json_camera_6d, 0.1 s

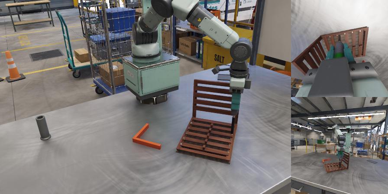R 358 30 987, 7 90 44, -40 43 -81, 30. Camera 656, -6 -89 -44
{"arm": {"position": [0.358, 0.030, 0.987], "rotation": [0.914, 0.120, -0.389, -0.401, 0.428, -0.810], "gripper": 0.030}}

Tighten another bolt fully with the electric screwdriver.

{"arm": {"position": [0.358, 0.029, 0.986], "rotation": [0.914, 0.120, -0.389, -0.400, 0.430, -0.809], "gripper": 0.000}}
